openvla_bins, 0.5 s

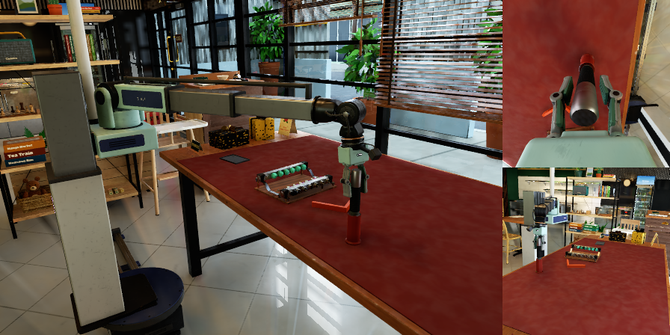R 306 66 1120, 11 97 22, -90 19 -40, 46. Base. Camera 593, -4 -95 -31

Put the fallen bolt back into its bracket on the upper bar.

125 103 122 128 128 128 123 128 128 128
